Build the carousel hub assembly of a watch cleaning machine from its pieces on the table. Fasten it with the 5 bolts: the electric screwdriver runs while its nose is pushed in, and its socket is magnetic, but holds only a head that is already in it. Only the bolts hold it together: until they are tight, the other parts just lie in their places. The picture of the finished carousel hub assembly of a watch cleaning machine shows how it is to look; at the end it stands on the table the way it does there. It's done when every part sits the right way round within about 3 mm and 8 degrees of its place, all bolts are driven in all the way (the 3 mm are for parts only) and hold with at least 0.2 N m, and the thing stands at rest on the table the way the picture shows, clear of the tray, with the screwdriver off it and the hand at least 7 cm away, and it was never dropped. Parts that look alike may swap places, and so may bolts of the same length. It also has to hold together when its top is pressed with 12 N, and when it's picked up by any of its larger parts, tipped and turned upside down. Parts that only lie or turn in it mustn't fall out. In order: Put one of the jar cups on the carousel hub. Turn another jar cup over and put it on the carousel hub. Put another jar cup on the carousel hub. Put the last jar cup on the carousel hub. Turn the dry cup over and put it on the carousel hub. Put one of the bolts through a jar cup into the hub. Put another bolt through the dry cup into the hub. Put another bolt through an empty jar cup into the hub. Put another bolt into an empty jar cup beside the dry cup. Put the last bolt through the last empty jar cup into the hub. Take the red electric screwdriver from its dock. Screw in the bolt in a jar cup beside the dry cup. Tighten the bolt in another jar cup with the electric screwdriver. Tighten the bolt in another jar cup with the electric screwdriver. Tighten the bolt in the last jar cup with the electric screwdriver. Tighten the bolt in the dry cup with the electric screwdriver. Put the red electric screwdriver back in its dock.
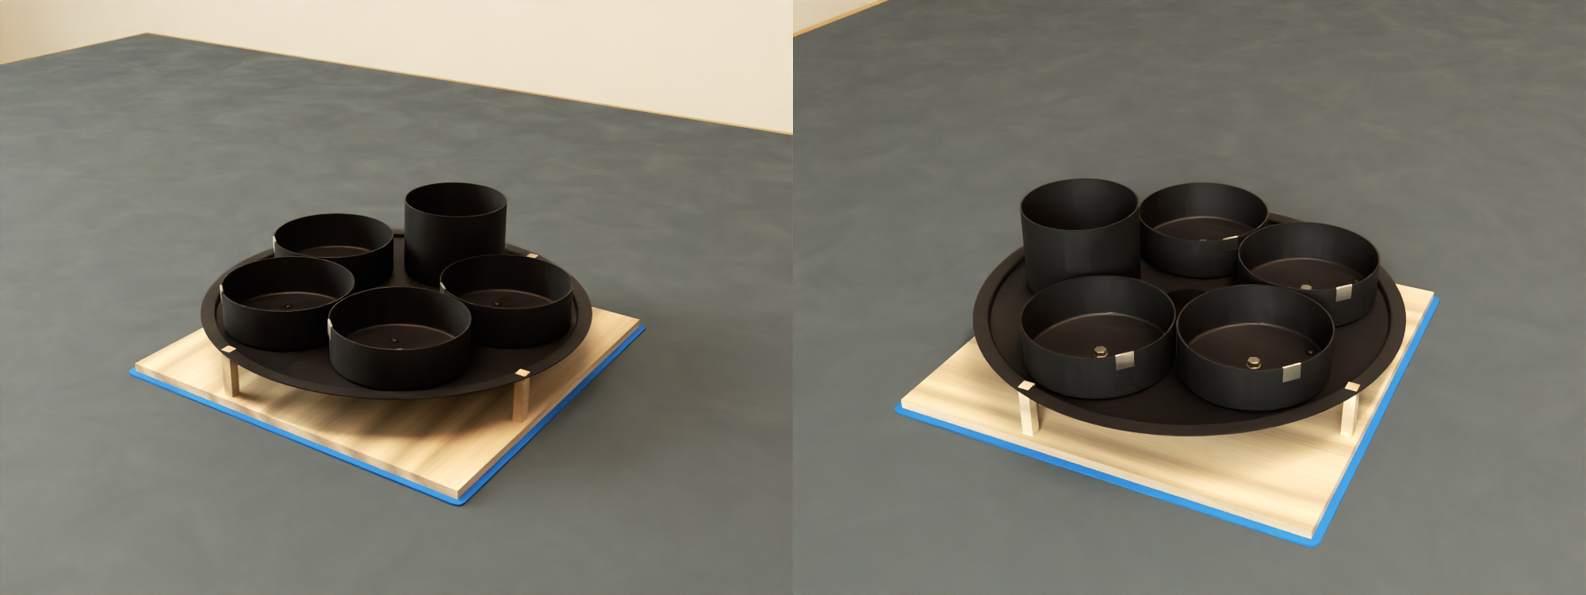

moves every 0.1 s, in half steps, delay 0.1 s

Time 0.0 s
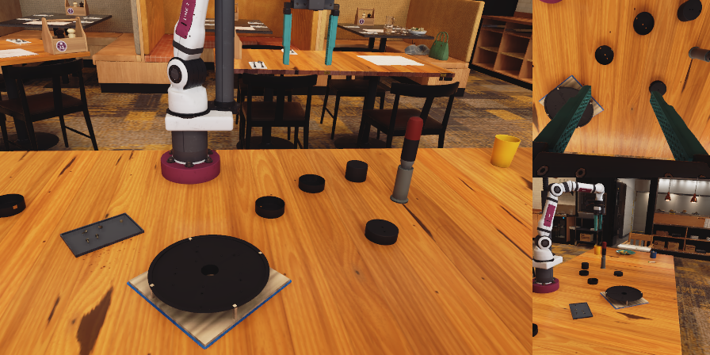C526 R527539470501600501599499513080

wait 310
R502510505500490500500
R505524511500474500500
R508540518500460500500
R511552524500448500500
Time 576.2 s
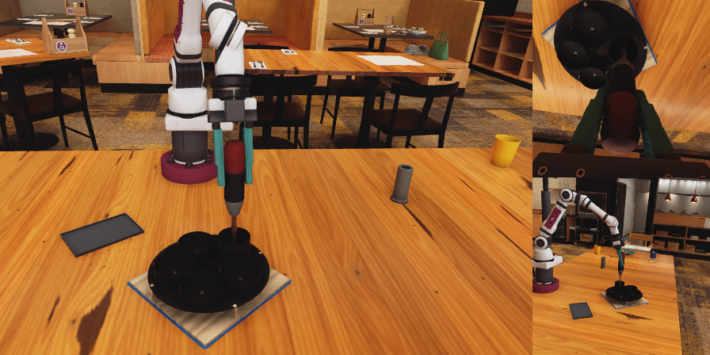C526 R493581409508595470597499523037

R500502500
R500502500
R501502502
R501502502
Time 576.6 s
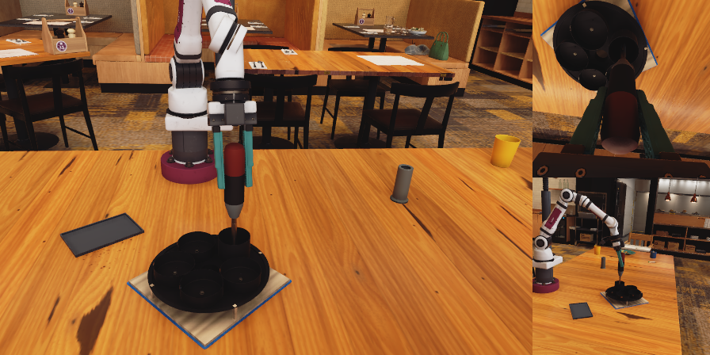C526 R493583409508595470597499523037

R500502500
R500502500
R500504500
R500506500
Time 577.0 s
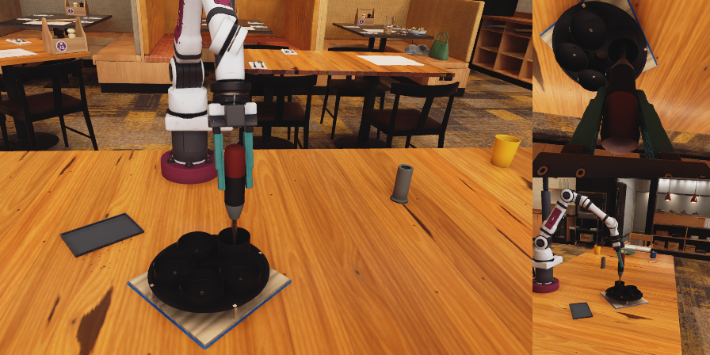C526 R493583409508595470597499523037

R500506500
R500506500
R500508500
hold
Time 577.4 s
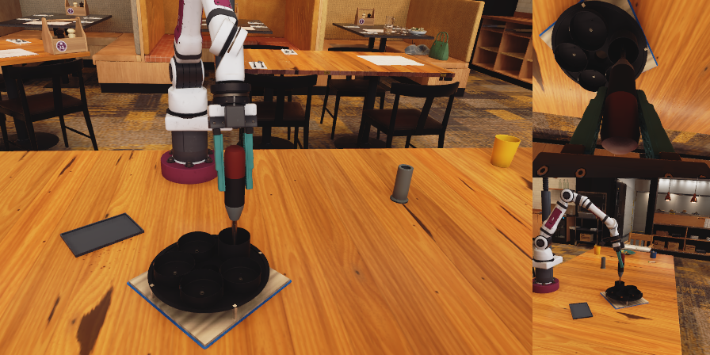C526 R493584409508595470597499523037

R500504500
R500506500
hold
hold
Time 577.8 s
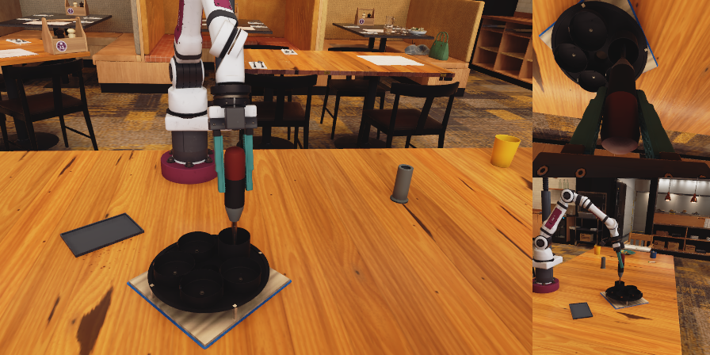C526 R493584409508595470597499523037

hold
R500506500
hold
hold
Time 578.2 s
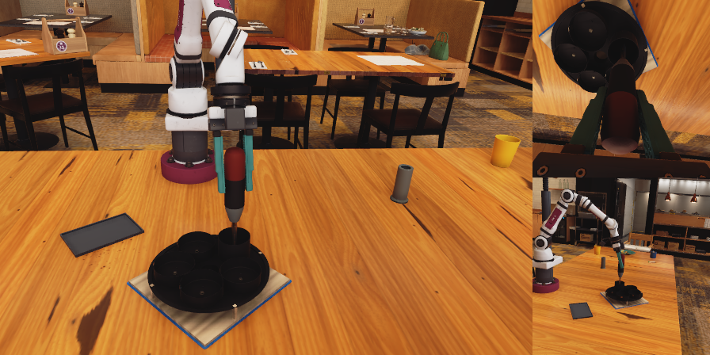C526 R493585409508595470597499523037

hold
R500506500
hold
hold
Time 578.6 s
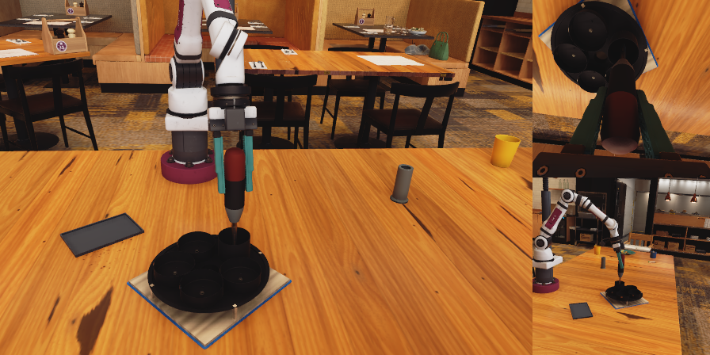C526 R493585409508595470597499523037

hold
R500506500
hold
hold
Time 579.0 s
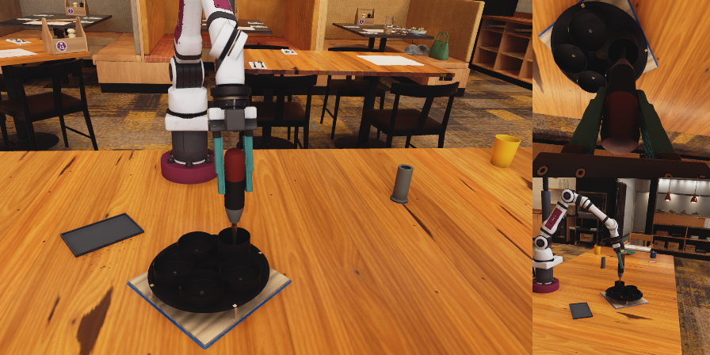C526 R493585409508595470597499523037

hold
R498506501
hold
hold
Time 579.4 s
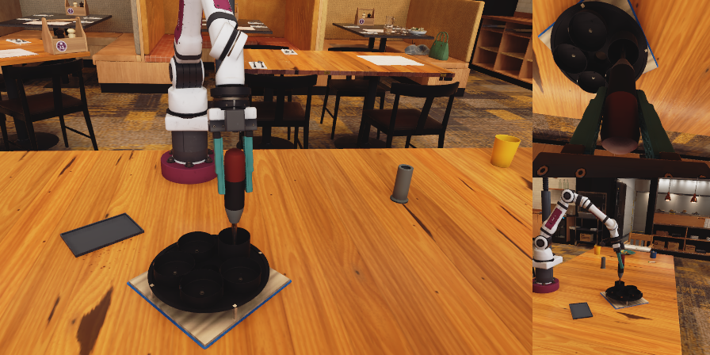C526 R493585409508595470597499523037

hold
R499506498
hold
hold
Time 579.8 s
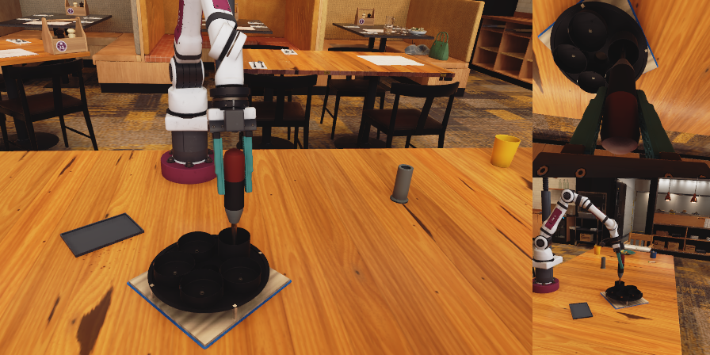C526 R493585409508595470597499523037

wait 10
R500502500
R500498500
R500494500
R500492500
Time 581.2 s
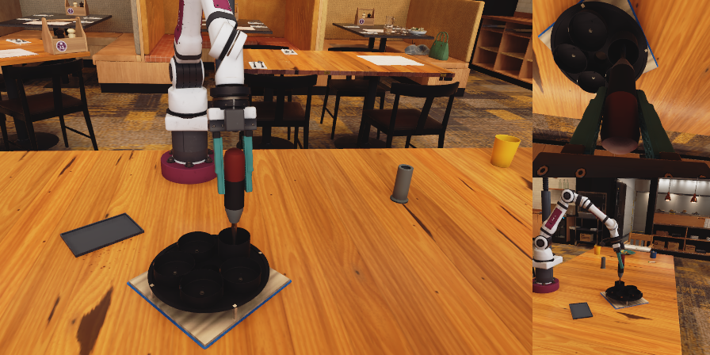C526 R493585409508595470597499523037

R500490500
R500486500
R500476500
R500464500
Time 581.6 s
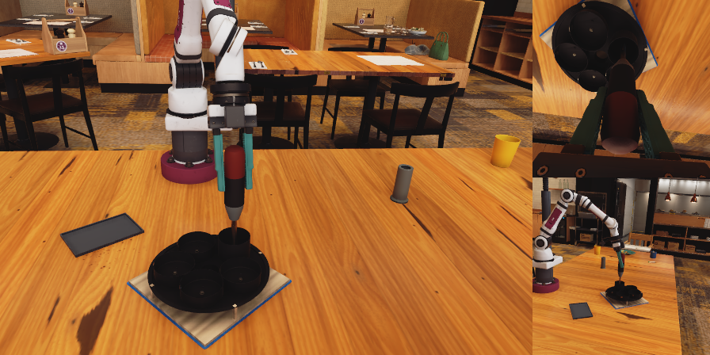C526 R493583409508595470597499523037

R504446505500498500500
R516430512500494500500
R538434527500488500500
R565454543500482500500
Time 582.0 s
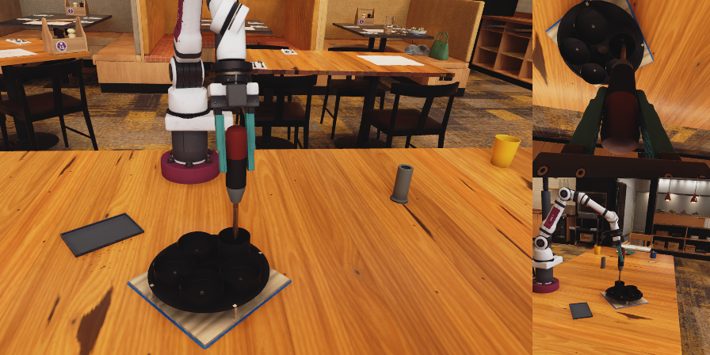C526 R495573411509595471597499525037

R583472553499480498500
R589478557499478498500
R588476560502478499500
R589478563502478499500
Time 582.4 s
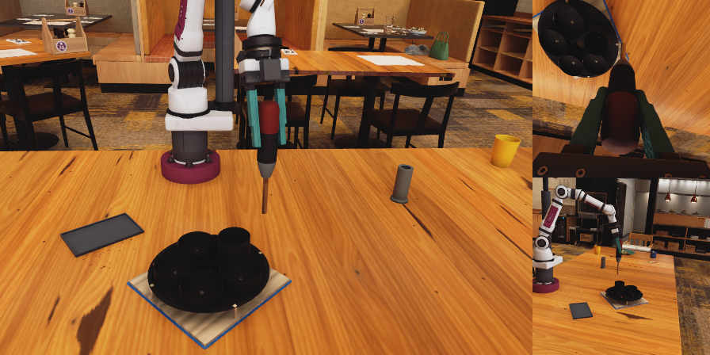C526 R510565421512595471592500538037

R591480563501478497500
R591480563501478497500
R591484563502478499500
R592488564502478499500
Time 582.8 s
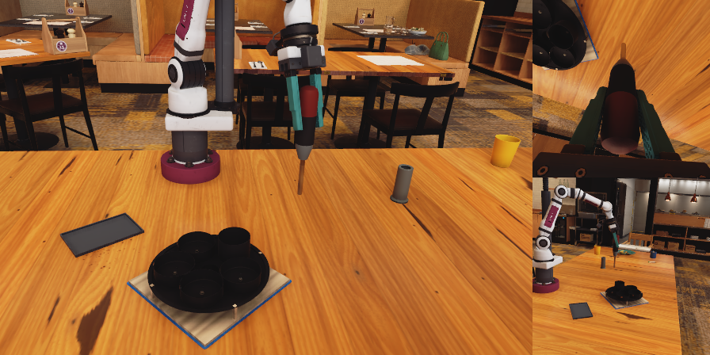C526 R529561435516595474585500552037

R592490564501478497500
R591490563501478497500
R591490563499478498500
R592492564499478498500
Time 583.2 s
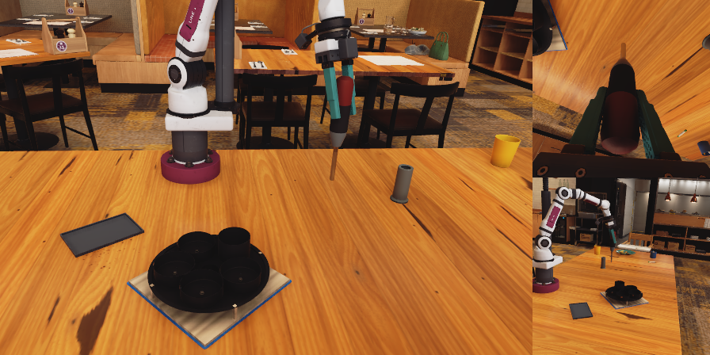C526 R548559448520595477576499565037

R592494564501478497500
R592496564501478497500
R590500565501478497500
R590502565501478497500
